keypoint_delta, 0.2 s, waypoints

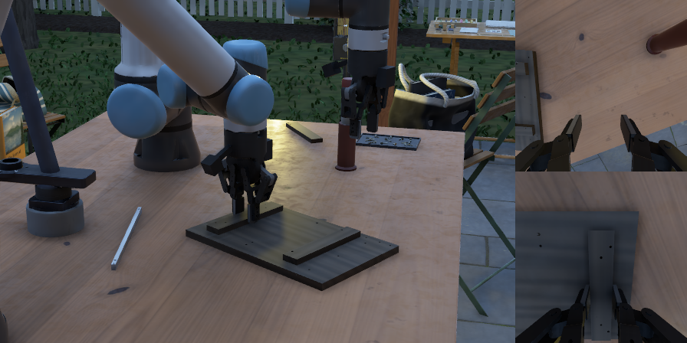R -19 525 1397, 0 100 1, -72 0 69, 29. L 209 413 1558, 0 100 0, 63 0 77, 55. Camera 1324, 0 31 95, 100 0 0

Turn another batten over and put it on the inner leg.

R500502500512500488488500512 L500500500
